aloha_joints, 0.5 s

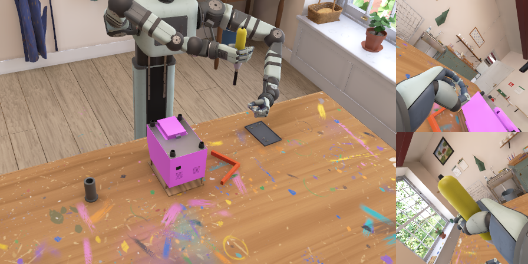R joints 132 11 45 98 -22 26 41, 553 149 481, 2 100 3, 100 -2 1, 0, tips 12 46 97, 18 40 104, 4 34 101, -10 36 100. L joints 67 60 77 91 -35 -20 -9, 569 175 224, 9 -99 9, -100 -10 -2, 0, tips 15 -35 89, 16 -45 91, 6 -38 53, -8 -36 47. Torso joints 724. Base. Camera 1753 -579 1218, -71 32 -63, 37 93 7
[1.164, 1.052, 1.336, 1.582, -0.603, -0.344, -0.150, 0.00, 0.015, -0.035, 0.089, 0.016, -0.045, 0.091, 0.006, -0.038, 0.053, -0.008, -0.036, 0.047, 2.311, 0.187, 0.788, 1.709, -0.377, 0.461, 0.717, 0.00, 0.012, 0.046, 0.097, 0.018, 0.040, 0.104, 0.004, 0.034, 0.101, -0.010, 0.036, 0.100, 0.724, 0.000, 0.000, 0.000]

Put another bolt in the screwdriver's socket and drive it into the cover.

[1.097, 0.980, 1.376, 1.614, -0.706, -0.156, -0.151, 0.00, 0.016, -0.039, 0.087, 0.017, -0.040, 0.088, 0.006, -0.038, 0.053, -0.008, -0.035, 0.047, 2.315, 0.186, 0.788, 1.711, -0.373, 0.462, 0.717, 0.00, 0.011, 0.062, 0.088, 0.016, 0.023, 0.095, 0.005, 0.032, 0.100, -0.010, 0.034, 0.099, 0.724, 0.000, 0.000, 0.000]
